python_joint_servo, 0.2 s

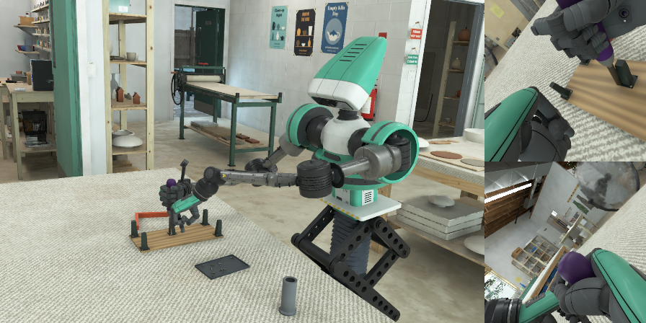R joints 29 35 -16 73 140 -51 -9, 594 -193 181, -1 99 11, 100 0 9, 0, tips 36 62 104, 20 35 72, 6 36 68, -9 32 63, -22 31 60. L joints 88 3 -94 64 59 -52 42, 600 -125 83, 0 1 -100, -87 50 1, 0, tips 21 -44 81, 17 -48 124, 6 -43 74, -10 -40 66, -22 -39 60. Torso joints 228. Base. Camera 1114 1171 686, -47 -84 -25, -88 48 5
right.servo_j([0.514, 0.612, -0.279, 1.275, 2.441, -0.895, -0.159])
right.gripper.move(0.000)
right.move_thumb(0.036, 0.062, 0.104)
right.move_index(0.020, 0.035, 0.072)
right.move_middle(0.006, 0.036, 0.068)
right.move_ring(-0.009, 0.032, 0.063)
right.move_little(-0.022, 0.031, 0.060)
left.servo_j([1.534, 0.059, -1.638, 1.120, 1.028, -0.906, 0.729])
left.gripper.move(0.000)
left.move_thumb(0.021, -0.044, 0.081)
left.move_index(0.017, -0.048, 0.124)
left.move_middle(0.006, -0.043, 0.074)
left.move_ring(-0.010, -0.040, 0.066)
left.move_little(-0.022, -0.039, 0.060)
torso.move(0.228)
base.move(0.000, 0.000, 0.000)

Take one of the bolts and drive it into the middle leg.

right.servo_j([0.512, 0.609, -0.278, 1.258, 2.441, -0.903, -0.166])
right.move_thumb(0.034, 0.065, 0.102)
right.move_index(0.021, 0.045, 0.055)
right.move_middle(0.006, 0.045, 0.056)
right.move_ring(-0.011, 0.044, 0.054)
right.move_little(-0.021, 0.040, 0.049)
left.servo_j([1.534, 0.054, -1.637, 1.112, 1.031, -0.906, 0.723])
left.move_index(0.017, -0.048, 0.125)
